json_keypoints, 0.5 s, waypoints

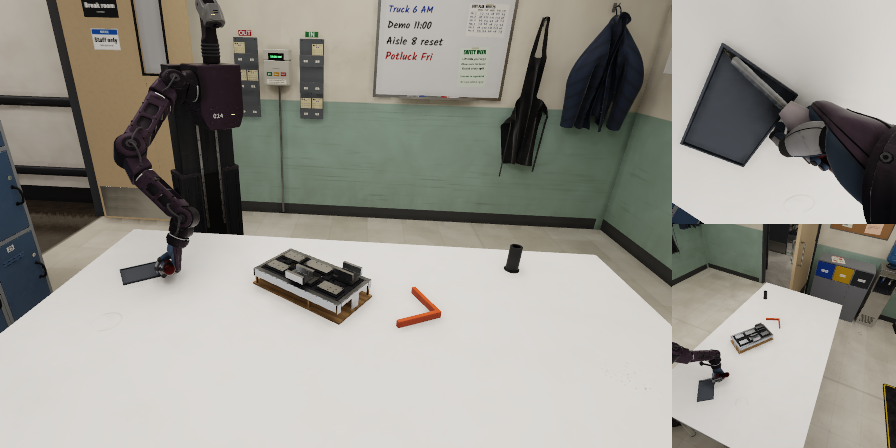R 392 -415 24, -22 -87 -43, 25 38 -89, 0, tips 30 53 87, 16 29 60, 5 28 60, -7 24 56, -18 24 54. Base. Camera 1539 -703 671, -68 61 -41, 66 75 2
{"arm": {"points": [419.1, -310.2, 76.4, 389.7, -418.7, 33.3, 394.7, -411.1, 15.4], "thumb": [30.3, 52.8, 86.7], "index": [16.5, 29.2, 59.8], "middle": [4.6, 27.6, 59.9], "ring": [-7.1, 24.4, 56.2], "little": [-18.2, 24.2, 54.2]}, "base": [0.0, 0.0, 0.000]}

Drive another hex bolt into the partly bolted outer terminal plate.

{"arm": {"points": [425.0, -309.1, 68.1, 390.7, -419.5, 34.2, 395.0, -413.3, 15.7], "thumb": [28.8, 55.1, 85.3], "index": [17.7, 39.0, 45.6], "middle": [4.5, 38.1, 50.5], "ring": [-8.8, 35.5, 45.0], "little": [-18.1, 34.4, 37.3]}, "base": [0.0, -0.1, 0.000]}
